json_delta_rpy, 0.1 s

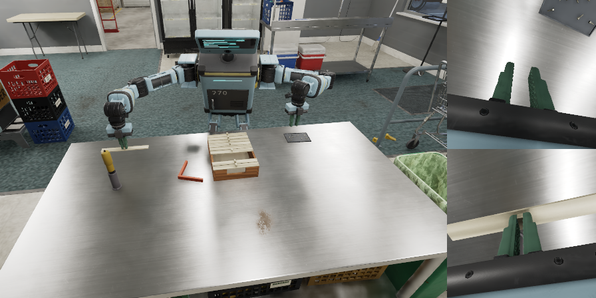R 606 -512 910, 0 0 -100, -16 99 0, 7. L 409 368 942, 0 0 -100, -26 97 0, 22. Base. Camera 1648 29 1681, -80 -3 -60, -4 100 0

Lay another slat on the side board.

{"right": {"grip": 0.00}, "base": {"forward": -17.3, "left": 12.0, "turn_left": 2.6}}
